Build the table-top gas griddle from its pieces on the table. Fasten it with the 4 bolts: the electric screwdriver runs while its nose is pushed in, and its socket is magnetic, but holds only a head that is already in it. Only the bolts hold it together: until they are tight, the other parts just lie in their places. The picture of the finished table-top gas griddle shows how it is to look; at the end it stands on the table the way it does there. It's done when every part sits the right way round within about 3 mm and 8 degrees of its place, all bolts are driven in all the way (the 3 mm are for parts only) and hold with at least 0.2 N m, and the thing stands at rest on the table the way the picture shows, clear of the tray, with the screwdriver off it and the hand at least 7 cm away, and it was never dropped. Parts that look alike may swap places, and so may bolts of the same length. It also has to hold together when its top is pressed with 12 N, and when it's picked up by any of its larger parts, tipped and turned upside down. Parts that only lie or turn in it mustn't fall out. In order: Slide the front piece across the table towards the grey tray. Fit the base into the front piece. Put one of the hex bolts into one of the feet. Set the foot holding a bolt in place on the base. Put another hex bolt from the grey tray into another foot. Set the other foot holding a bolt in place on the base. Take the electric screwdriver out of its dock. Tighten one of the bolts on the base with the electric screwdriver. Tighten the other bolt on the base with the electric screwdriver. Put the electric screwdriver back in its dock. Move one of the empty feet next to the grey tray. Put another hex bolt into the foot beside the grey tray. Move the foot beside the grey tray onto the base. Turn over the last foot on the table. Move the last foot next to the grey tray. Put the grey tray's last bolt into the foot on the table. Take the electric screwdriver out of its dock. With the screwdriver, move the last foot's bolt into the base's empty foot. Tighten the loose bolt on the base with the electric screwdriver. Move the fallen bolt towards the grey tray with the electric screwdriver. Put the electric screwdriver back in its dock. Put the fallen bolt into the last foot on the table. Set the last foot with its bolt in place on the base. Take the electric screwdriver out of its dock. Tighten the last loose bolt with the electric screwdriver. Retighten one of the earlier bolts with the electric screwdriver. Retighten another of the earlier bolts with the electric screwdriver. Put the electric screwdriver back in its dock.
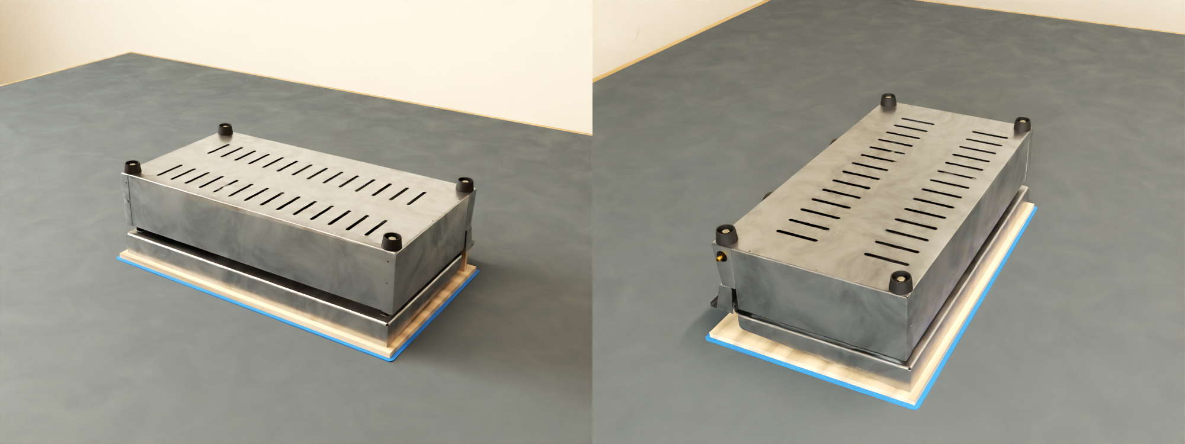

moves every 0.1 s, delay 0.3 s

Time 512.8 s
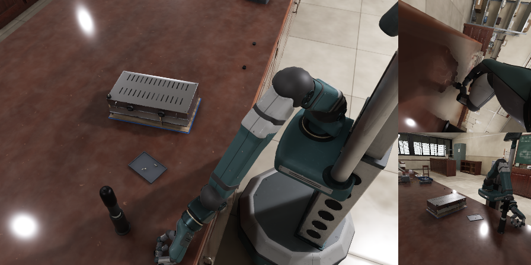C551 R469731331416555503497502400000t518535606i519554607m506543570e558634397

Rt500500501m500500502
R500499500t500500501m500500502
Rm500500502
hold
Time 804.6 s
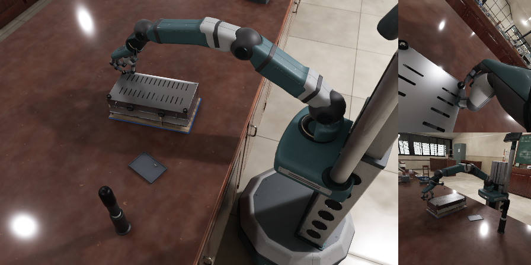C551 R426712503500600500407500535013t517527607i517567607m506543574e537651464

R500499500
R500497500
R500495500
R500492500
R500489500
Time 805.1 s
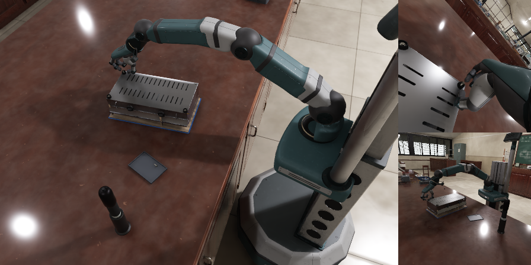C551 R426711503500600500407500535014t517526607i517567607m506543574e537651464

R501485501
R501484501
R500486501
R499491500
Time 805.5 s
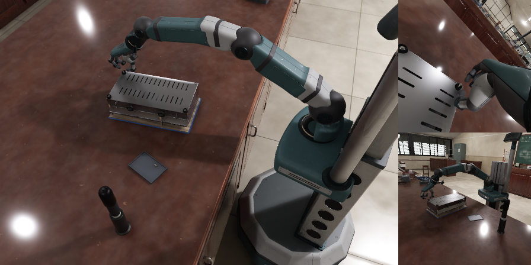C551 R426708503500600500407500535014t517526607i517567607m506543574e537651464

R499495500
hold
hold
hold
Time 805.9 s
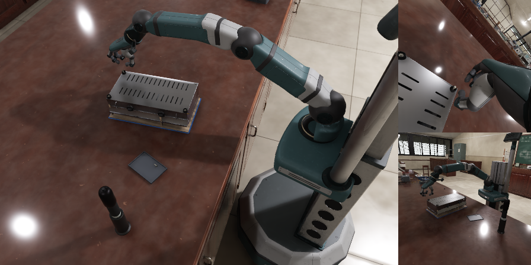C551 R426703503500600500407500536014t517526607i517567607m506543574e537651464

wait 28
R500501500
R499507498
R498514495
R498517494
R498517495
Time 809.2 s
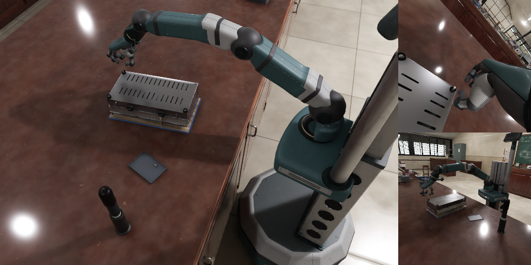C551 R425704502500600500406500535014t517526607i517567607m506543574e537651464

R499514497
R500513499
R501507500
R501503500
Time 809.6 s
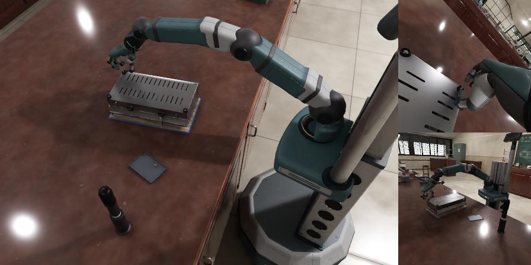C551 R425710501500600500406500535014t517526607i517567607m506543574e536652463

hold
hold
hold
hold
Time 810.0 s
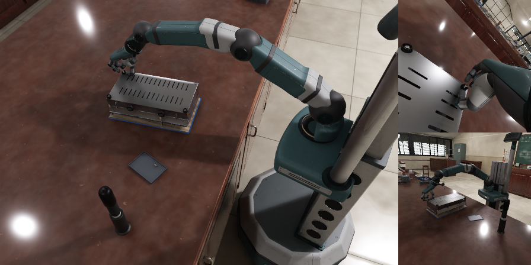C551 R425712501500600500406500535014t517526606i517567608m506543574e536652463

hold
hold
hold
hold
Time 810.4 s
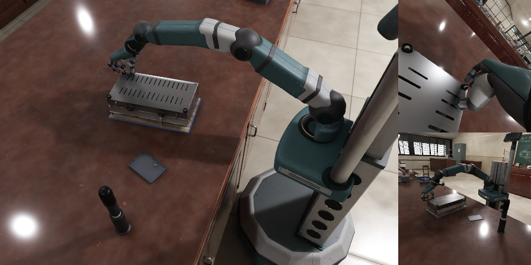C551 R425712501500600500406500535014t517526606i517567608m506543574e536652463

hold
Rt500505500i500496500
Ri500495500
hold
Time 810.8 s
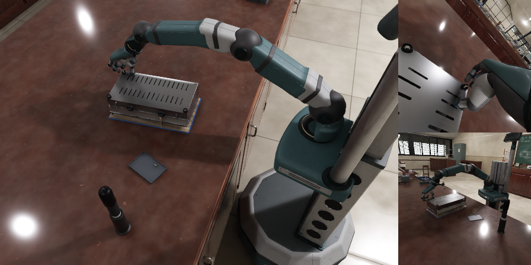C551 R425712501500600500406500535014t517526606i517567608m506543574e536652463

Ri500495500
Rt500501500i500495500
Rt501502500i501495500
Rt501503500i501494499
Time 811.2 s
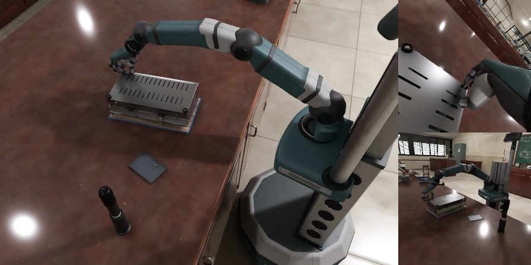C551 R425712501500600500406500535007t517531606i518563608m507543574e536652463

Rt500504500i500497499
Rt500501499m499500499
R500501500500500500500t500502498i500497498m500500497
Rt500502499
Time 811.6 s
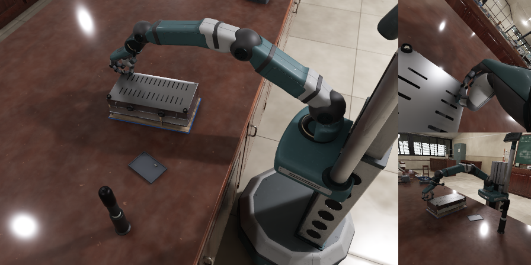C551 R425712501500600500406500535004t518532607i518558608m507544575e536652463

Rm500500497
Rm500500497
Rm500500497
Rm500500497
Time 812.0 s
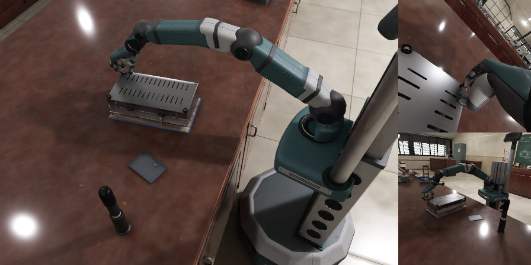C551 R425711501500600500406500535003t518533606i518558608m507544572e536651463

hold
R499503500i500498500
hold
hold
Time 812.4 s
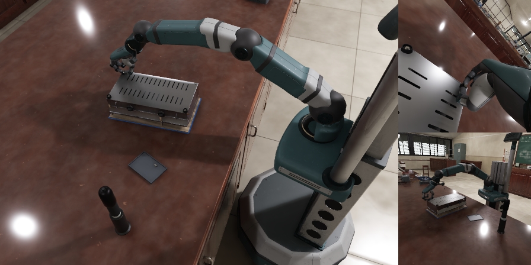C551 R425712501500600500406500535002t518533606i519557606m507544568e536651463

Rt500502499
hold
hold
hold
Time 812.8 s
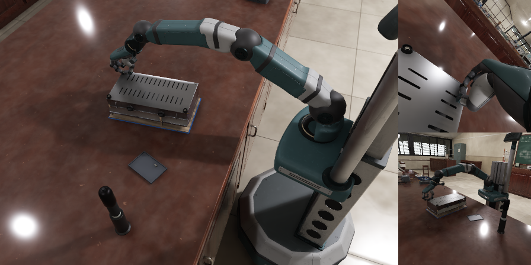C551 R425711501500600500406500535002t518534606i519556607m507544568e536651463

hold
hold
hold
hold
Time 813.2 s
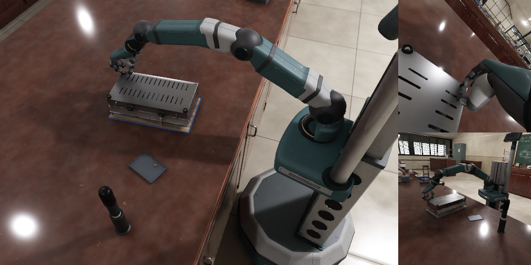C551 R425711500500600500406500535001t518534606i519556607m507544568e536651463

R500503503
R500502505500501500500m499500500
R501502507m499500501
R501503507t500500501
